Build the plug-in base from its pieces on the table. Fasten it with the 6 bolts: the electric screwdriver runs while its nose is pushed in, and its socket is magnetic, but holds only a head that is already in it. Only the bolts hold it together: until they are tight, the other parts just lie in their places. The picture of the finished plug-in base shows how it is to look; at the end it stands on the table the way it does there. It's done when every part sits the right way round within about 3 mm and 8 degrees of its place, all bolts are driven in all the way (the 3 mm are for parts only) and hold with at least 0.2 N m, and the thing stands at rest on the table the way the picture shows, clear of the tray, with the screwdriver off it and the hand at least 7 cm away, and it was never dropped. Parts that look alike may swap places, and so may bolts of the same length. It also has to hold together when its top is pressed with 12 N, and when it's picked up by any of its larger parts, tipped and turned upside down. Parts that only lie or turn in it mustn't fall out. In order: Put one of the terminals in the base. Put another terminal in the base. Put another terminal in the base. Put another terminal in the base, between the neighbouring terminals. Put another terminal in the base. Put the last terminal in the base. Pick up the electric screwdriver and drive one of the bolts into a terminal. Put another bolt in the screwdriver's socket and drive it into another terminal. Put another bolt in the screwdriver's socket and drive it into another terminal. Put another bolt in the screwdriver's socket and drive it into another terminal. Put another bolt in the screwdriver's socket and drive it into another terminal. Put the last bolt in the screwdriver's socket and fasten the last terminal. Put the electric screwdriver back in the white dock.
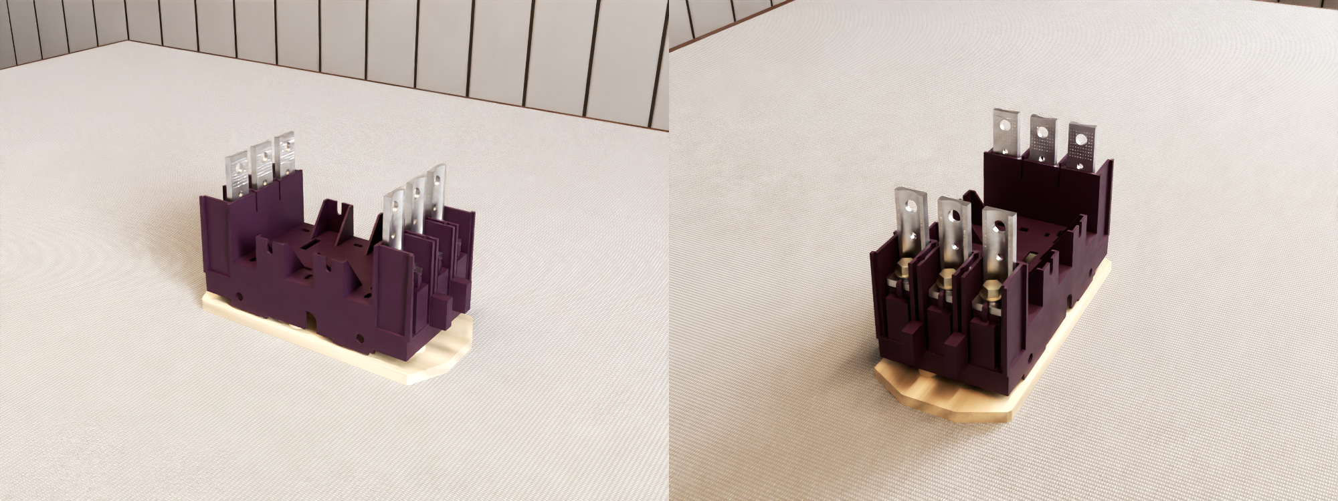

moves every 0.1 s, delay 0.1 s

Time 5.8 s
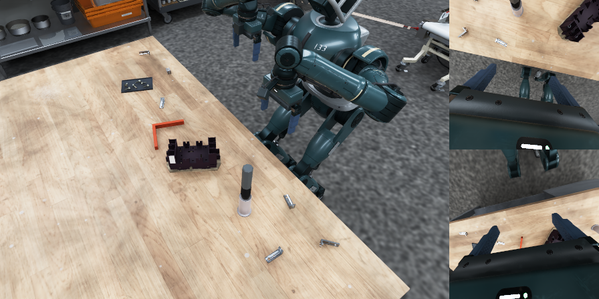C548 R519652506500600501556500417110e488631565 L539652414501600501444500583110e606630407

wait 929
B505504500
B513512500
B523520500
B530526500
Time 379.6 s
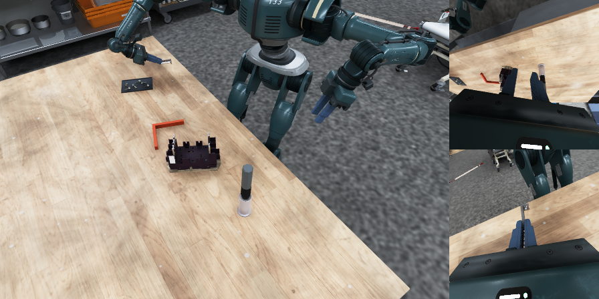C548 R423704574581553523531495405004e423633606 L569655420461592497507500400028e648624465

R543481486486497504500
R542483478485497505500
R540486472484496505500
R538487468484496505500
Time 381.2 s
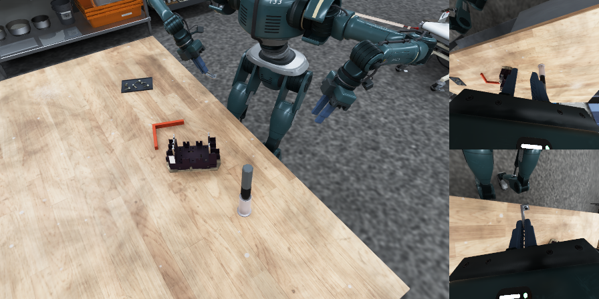C548 R481682517550585484571449450004e419626593 L569655420462592497507500400028e648624465

R520495450488492511500e503491441
R519493449488492512500
R517494449489492512500
R514495449489492512500
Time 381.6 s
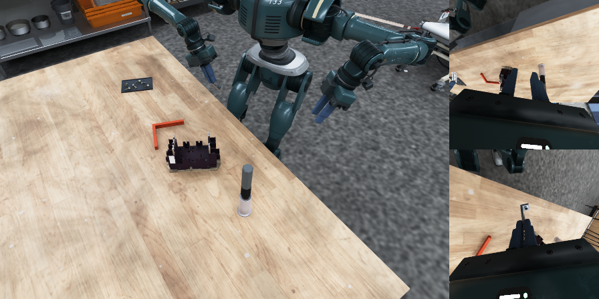C548 R489679496538589474583455468004e420622568 L569655420462592497507500400028e648625465

R511497447489492513500
R510498445490492514500
R508501445491492514500e525492455
R504503446491492514500
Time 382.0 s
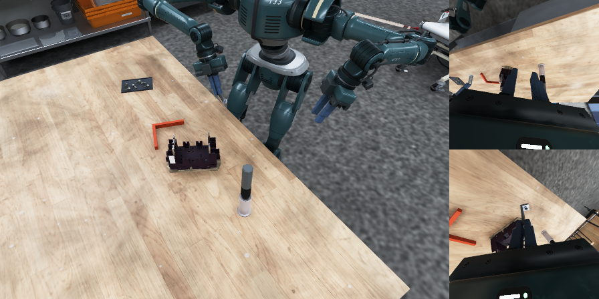C548 R495678474525590464594468485004e428619547 L569655420462592497507500400028e648624465

R498505446492493513500
R493508448493493513500
R489512454494494512500
R488514459494495510500
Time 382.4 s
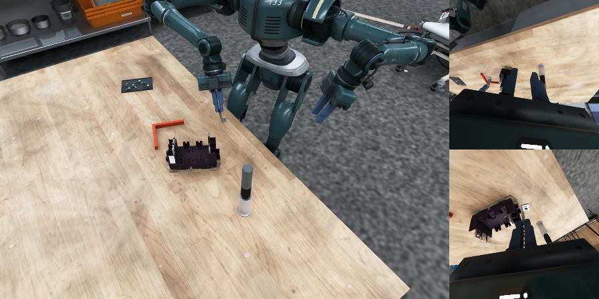C548 R495680452512589456599486499004e439618531 L569655420462592497507500400028e648625465

R487513468496496508500
R486512476497497506500
R487509483498498504500
R490507489
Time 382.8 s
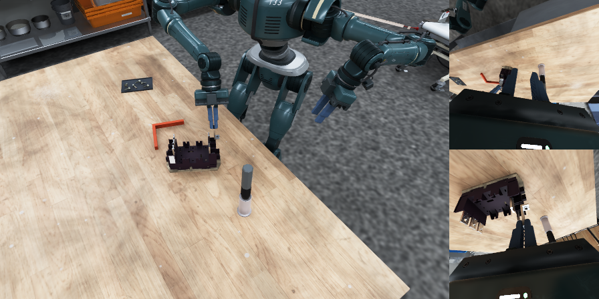C548 R490685438505587451600497506004e446621525 L569655420461592497507500400028e648625465

R493505494500500501500
R495503497500500501500
R498501498
hold
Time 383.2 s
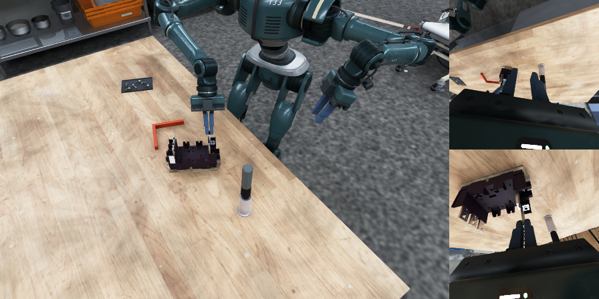C548 R487687434504587451600500507004e447623524 L569655420461592497507500400028e648625465

R500500500
hold
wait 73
R500502501499500501500
R500504501
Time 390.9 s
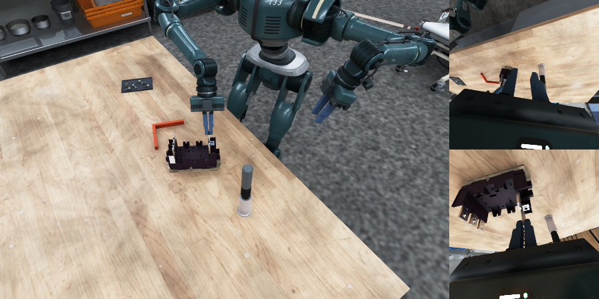C548 R487688434503587451600500507004e447623524 L569655420461592497507500400028e648625465

R501505501499501500500
R501505500
R500505500
R500506500
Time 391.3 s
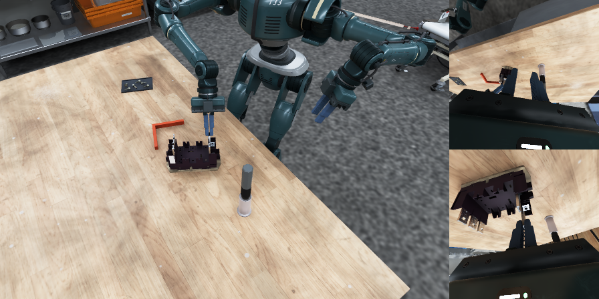C548 R487689434502586450600501506004e447624524 L569655420461592497507500400028e648625465

R500506500
R500505500
R500505500
R499505500
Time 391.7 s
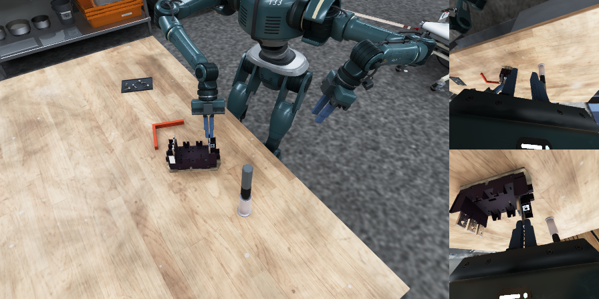C548 R487692434502586450600501506004e447625524 L569655420461592497507500400028e648625465

R499505500
R499505500
R500506500
R500506500
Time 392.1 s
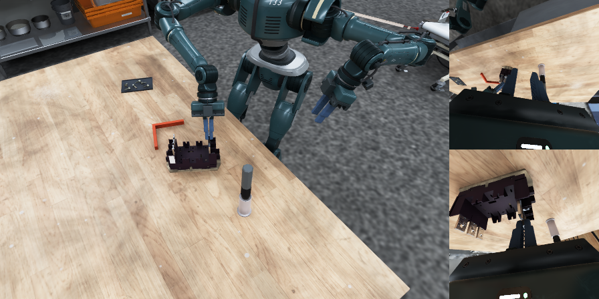C548 R487694434502586450600501506004e447627524 L569655420461592497507500400028e648625465

R500505501
R500503501
hold
hold
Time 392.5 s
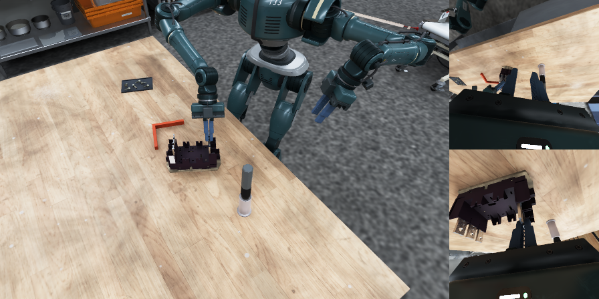C548 R487696434502586449600501506004e447628523 L569655420461592497507500400028e648625465

hold
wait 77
R500502500501500500514
R500502500501500500511
hold
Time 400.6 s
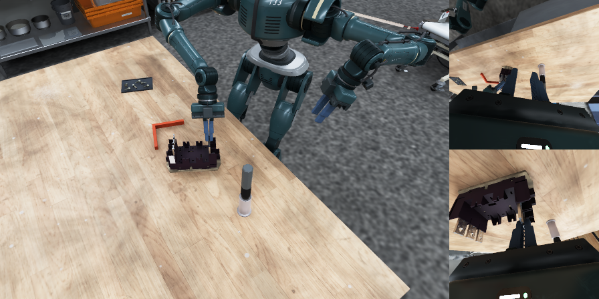C548 R487696435503586450600500506008e447628523 L569655420461592497507500400028e648625465

hold
hold
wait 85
R500499500 L500499500500500500528
R500496501499500500500 L499497500499501499500
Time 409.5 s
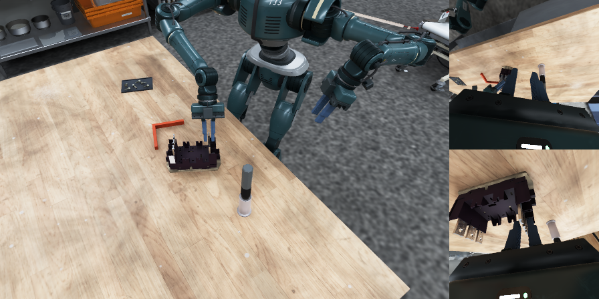C548 R487696434502587450600500506015e447628523 L569655420461592497507500400028e648625465

R500492502 L496493498497502498500
R499488503 L491489497494505496500
R497486506500501500503 L487488495492507494500
R492487513502503499500 L481489492490509492500
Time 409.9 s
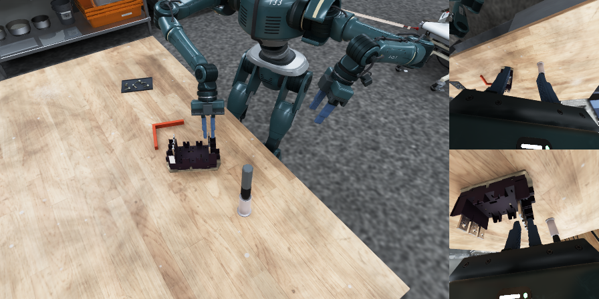C548 R486692436502586449600501506016e446626524 L566652419465594493501493400056e645625462

R485490520503506497495 L477490490488511491500
R478496528504508495500 L474494490488511490500
R473501535505509495500e476493528 L473498489488511489500
R469505541506510495500 L473501488489512488500e467498480
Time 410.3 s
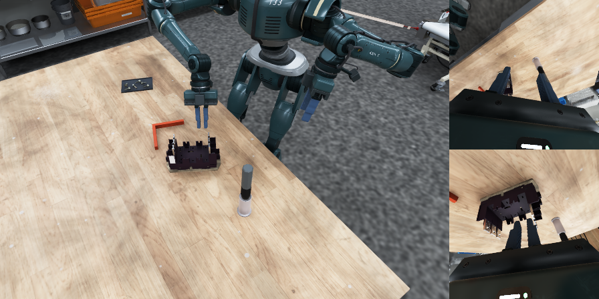C548 R479689445502588453600496496013e439623531 L556648415477596482484478404056e634627452

R467506543506511495500 L473503488489512488500
R467507543506511495500 L473504488489511488500
R467508543506510496500 L473505488490511487500
R467507543506510496500 L473505488491511487500
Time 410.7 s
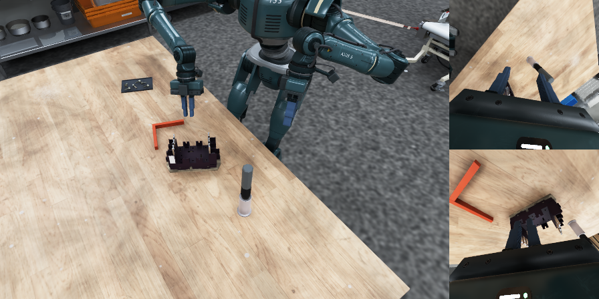C548 R465692464502592460597490480013e429620546 L545650409490595470463468413056e619626444

R467506543506510496500 L474506488491511486500
R466506543506510497500 L474508487491511486500
R466506543506510497500 L473510486492511486500
R467506542505510497500 L474511486493511485500
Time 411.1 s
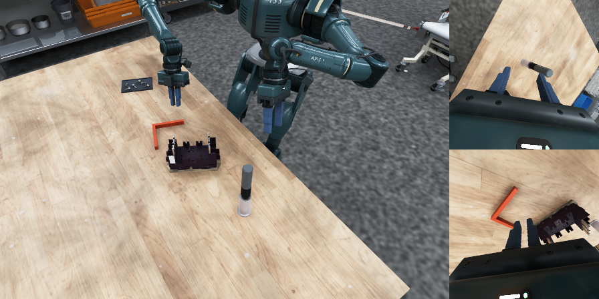C548 R450694482501595468593487464013e421621564 L533653404504591459442468425056e603626439

R468506542505510497500 L474512486493510484500e464495498
R467508542506510497500e498501539 L475514485493510484500
R466510542506510498500 L477517483494510485500e466499501
R467511543506511498500 L479520482495509484500
